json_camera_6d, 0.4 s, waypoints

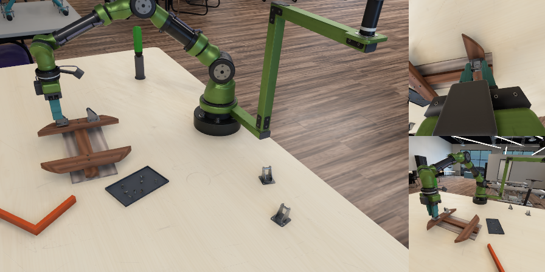R -471 -73 1183, -3 83 55, -40 -52 76, 24. Camera 674, 3 -84 -54
{"arm": {"position": [-0.471, -0.073, 1.183], "rotation": [-0.916, 0.196, -0.350, -0.400, -0.515, 0.758], "gripper": 0.024}}

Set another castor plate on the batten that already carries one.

{"arm": {"position": [-0.470, -0.071, 1.184], "rotation": [-0.916, 0.196, -0.349, -0.399, -0.515, 0.758], "gripper": 0.000}}
